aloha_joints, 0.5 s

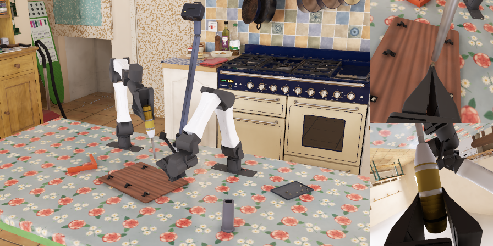R joints 49 -11 105 17 85 3, 329 36 1040, 55 76 -35, -79 61 8, 36. L joints 10 19 115 50 34 85, 338 80 857, -18 -81 -55, -97 23 -1, 1. Camera 1764 1012 1600, -83 -47 -32, -49 87 -1
[0.181, 0.335, 2.002, 0.868, 0.585, 1.481, 0.02, 0.853, -0.194, 1.833, 0.291, 1.481, 0.057, 0.48]

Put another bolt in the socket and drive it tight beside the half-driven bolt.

[0.181, 0.335, 1.997, 0.871, 0.548, 1.479, 0.00, 0.853, -0.194, 1.833, 0.290, 1.481, 0.057, 0.35]
